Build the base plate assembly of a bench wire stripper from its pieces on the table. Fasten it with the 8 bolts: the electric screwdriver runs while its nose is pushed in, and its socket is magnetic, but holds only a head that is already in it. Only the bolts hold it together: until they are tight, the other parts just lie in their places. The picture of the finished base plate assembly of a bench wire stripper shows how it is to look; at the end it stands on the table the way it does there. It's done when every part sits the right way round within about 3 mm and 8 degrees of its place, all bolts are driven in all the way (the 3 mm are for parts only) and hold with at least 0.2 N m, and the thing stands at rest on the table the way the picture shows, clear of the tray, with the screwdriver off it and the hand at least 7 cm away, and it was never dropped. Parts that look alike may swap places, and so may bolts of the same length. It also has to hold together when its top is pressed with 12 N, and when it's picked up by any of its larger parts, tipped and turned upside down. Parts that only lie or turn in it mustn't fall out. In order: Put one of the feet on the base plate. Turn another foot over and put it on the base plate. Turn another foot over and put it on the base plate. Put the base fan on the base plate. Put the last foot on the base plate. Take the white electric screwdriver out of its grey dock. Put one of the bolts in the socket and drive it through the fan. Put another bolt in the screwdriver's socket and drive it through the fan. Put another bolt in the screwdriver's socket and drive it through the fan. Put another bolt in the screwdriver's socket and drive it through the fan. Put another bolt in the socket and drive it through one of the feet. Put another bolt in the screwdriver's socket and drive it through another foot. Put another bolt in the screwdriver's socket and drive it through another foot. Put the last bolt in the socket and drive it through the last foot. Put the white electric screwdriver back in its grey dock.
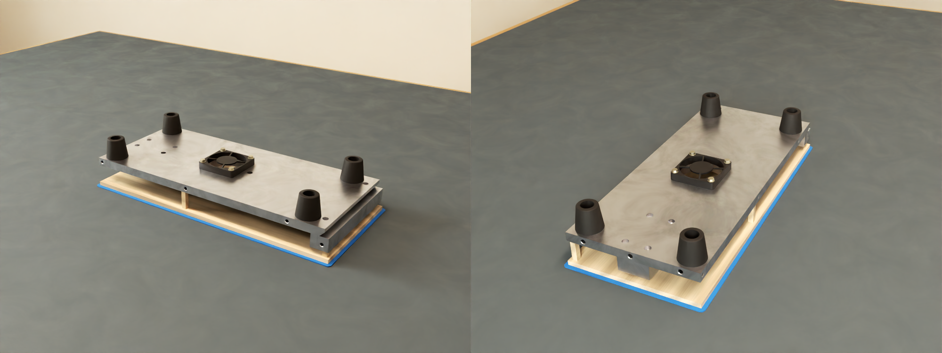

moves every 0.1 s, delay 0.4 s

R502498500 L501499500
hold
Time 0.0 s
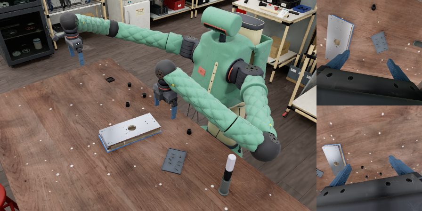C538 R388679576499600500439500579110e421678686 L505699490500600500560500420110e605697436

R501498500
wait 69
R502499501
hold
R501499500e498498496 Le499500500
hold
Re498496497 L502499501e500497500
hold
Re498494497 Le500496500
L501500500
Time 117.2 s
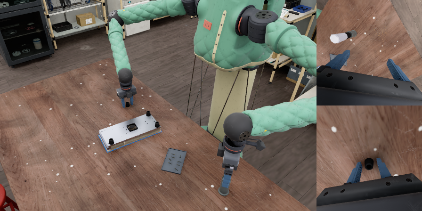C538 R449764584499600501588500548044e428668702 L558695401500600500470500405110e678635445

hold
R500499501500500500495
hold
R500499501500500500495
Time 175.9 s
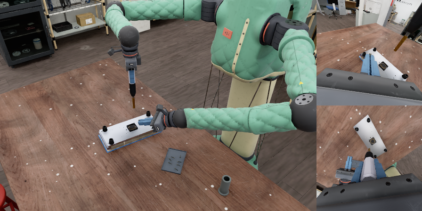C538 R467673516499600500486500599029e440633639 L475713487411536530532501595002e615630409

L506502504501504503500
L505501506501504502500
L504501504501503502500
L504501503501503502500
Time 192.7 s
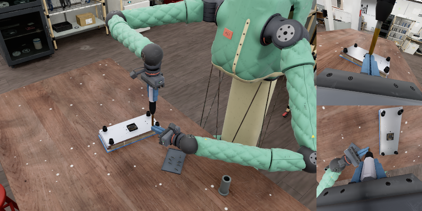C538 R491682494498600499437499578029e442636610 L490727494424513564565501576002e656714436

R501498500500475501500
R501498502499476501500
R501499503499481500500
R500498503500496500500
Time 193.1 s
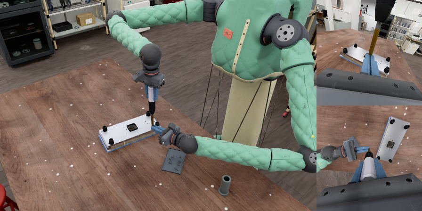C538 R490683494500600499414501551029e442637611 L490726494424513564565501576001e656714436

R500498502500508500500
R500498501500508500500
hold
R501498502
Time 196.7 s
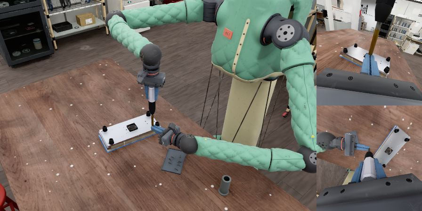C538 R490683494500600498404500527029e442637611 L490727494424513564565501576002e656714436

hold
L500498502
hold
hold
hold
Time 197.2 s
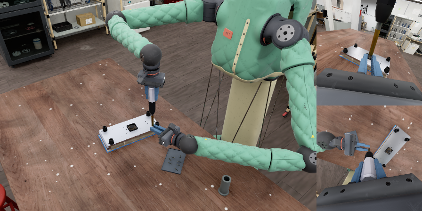C538 R490683494500600499404500527029e442637610 L490727494424513564565500576012e656714436

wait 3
L501498501
R500496501 L503498499
R498495502500500501500 L507498496499501500500
R495496505 L511500492498501498500
R490499509 L513503489496500494500
R481503516 L515507487492499488500
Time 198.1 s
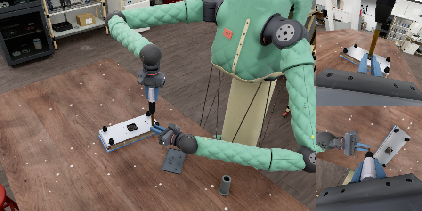C538 R490683494500600499404500527029e442637610 L490726494424513564565500576012e656714436

R473509523500501500500 L515512485489499482503e494449465
R468514526 L514516486486499478500e489457473
R465517527500501500500 L513520486484499476495e486474484
R465518527500501500500 L514521485483498474500e481480489
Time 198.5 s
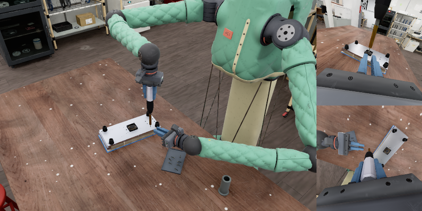C538 R487683496499600499404499527029e442636612 L495728490426520564565500576012e659710433

R464520527500501500500 L516521482481497471500
R468519524500501500500 L516520480480496471500
R474519520500501500500 L517521480479495471500
R485516513 L517521482479495471500
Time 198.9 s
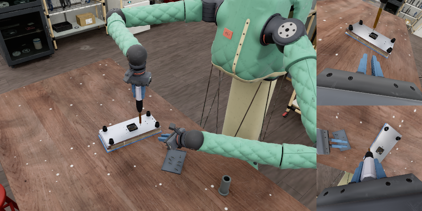C538 R473690507499600499404499528029e440639626 L501736483437555555563495578010e658691421

R493514507 L517520483479495472500
R499511502 L515518484481496476500
R501508501 L514517486484497479500
R502504500 L512517491489498485500
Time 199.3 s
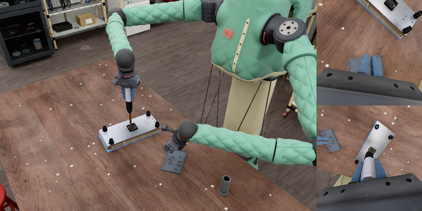C538 R460699515499600499404499529029e440643639 L508745474464588530555494583010e648682416

R501501500 L508515496493499491500
L506512498496499495500
R501498501 L502506500
hold
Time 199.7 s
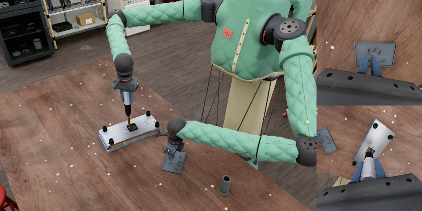C538 R459705516499600499404499529029e441645641 L514754467495600505548498588010e633679416

hold
hold
hold
hold
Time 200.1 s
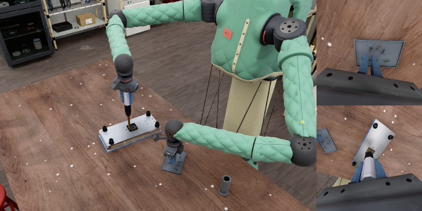C538 R459705516499600499404499529029e441646641 L515758466501600500547500588010e629680417

hold
L501499501
hold
hold
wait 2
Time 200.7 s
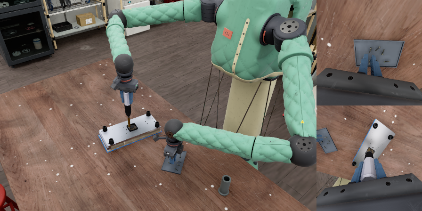C538 R459705516499600499404499529029e441646641 L515758466501600500547500588010e629680417

hold
hold
hold
hold
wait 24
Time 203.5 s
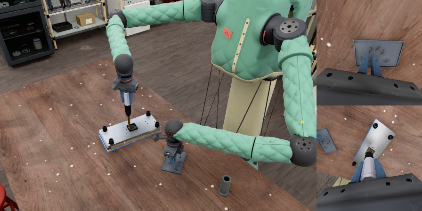C538 R459705516499600499404499529029e441646641 L515759466501600500547500588010e629680417

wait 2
R502499501
R503500501
R503503502
R503504502
R502503502
R501502501
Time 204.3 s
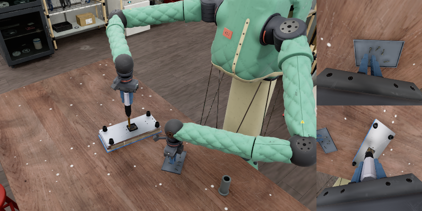C538 R459706516499600499404499529029e441646641 L515759466501600500547500588010e629680417

R501501501
hold
hold
hold
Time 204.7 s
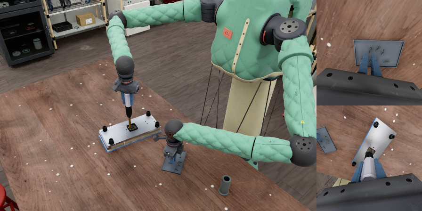C538 R460708517499600499404499529029e441647642 L515759466501600500547500588010e629680417

hold
hold
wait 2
R501498501
R501496501
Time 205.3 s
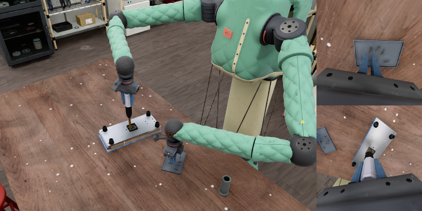C538 R460708517499600499404499529029e441647642 L515759466501600500547500588010e629680417

R501495501
R500493501
R500493501
hold
hold
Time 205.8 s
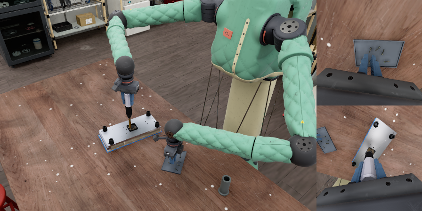C538 R460708517499600499404499529029e441647642 L515759466501600500547500588010e629680417

R501497500
hold
hold
hold
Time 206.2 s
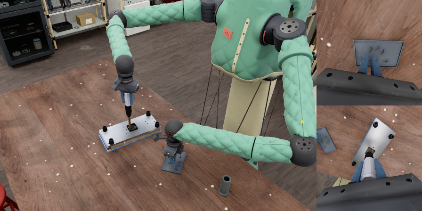C538 R460707517499600499404499529029e441647642 L515758466501600500547500588010e629680417

hold
hold
hold
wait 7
R501499500
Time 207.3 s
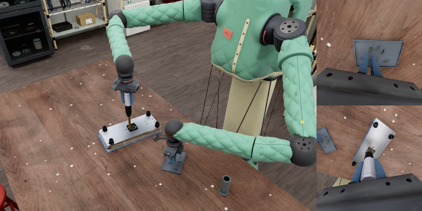C538 R460707517499600499404499529029e441647642 L515759466501600500547500588010e629680417

R501501500
R501503500
R501502500
R501501500
hold
R501499501
hold
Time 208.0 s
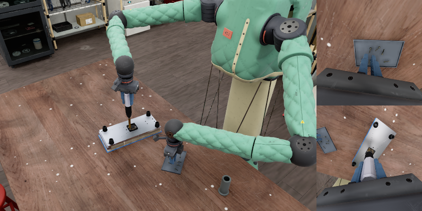C538 R460708517499600499404499529029e441647642 L515758466501600500547500588010e629680417

hold
hold
hold
hold
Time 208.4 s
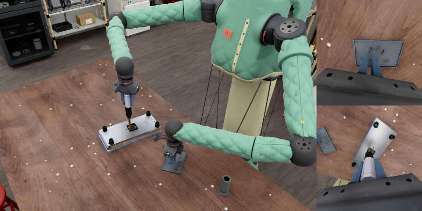C538 R460709517499600499404499529029e441648642 L515759466501600500547500588010e629680417

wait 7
R501497500
R500497499
hold
R500498500
R501499500
hold
R501499501
hold
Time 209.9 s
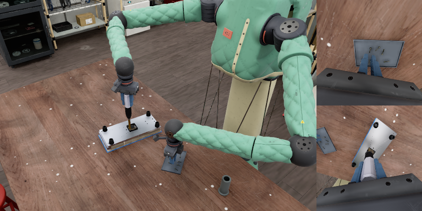C538 R459709516499600499404499529029e441648641 L515758466501600500547500588010e629680417

hold
hold
R501498500
hold
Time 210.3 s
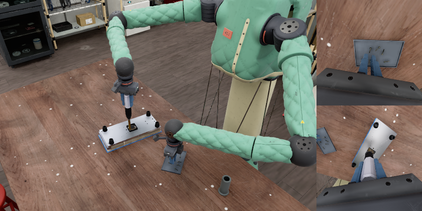C538 R459709516499600499404499529029e441648641 L515759466501600500547500588010e629680417

R501499501
hold
R501499501
hold
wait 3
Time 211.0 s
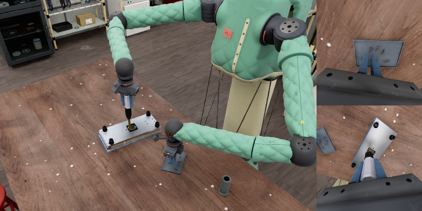C538 R459710516499600499404499529029e441648641 L515759466501600500547500588010e629680417

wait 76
R501498501
R501499501
R501499501
R501498501
hold
hold
hold
hold
hold
hold
hold
R500498500
R500499499
R501499499
R502499500
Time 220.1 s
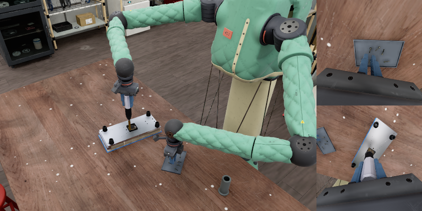C538 R459710516499600499404499529029e441648642 L515759466501600500547500588010e629680417

R503499501
R503499502
R502499503
R500499503
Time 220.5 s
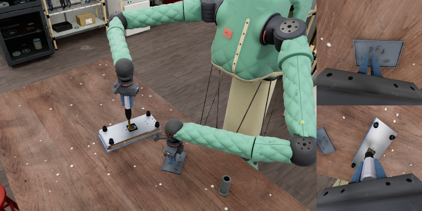C538 R459710516499600499404499529029e441648641 L515758466501600500547500588010e629680417

R499500502
R498500501
R498500500
R499499498
